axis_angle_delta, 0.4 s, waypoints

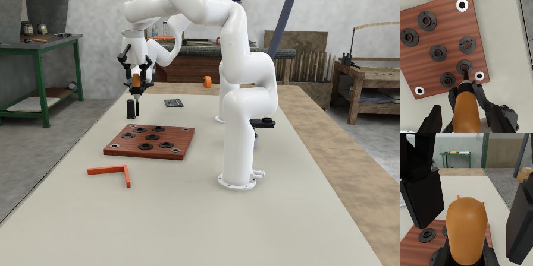R 461 -80 207, 0 95 -30, 100 0 0, 31. L 461 -71 272, 0 -2 -100, 94 -35 0, 60. Camera 164 1414 565, 2 -94 -34, -100 -3 2

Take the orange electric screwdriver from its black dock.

right position: 0.0 0.0 0.1; gripper: 2.0
left position: 0.0 0.0 -1.7; rotation: -0.71 -0.70 -0.08 0.2
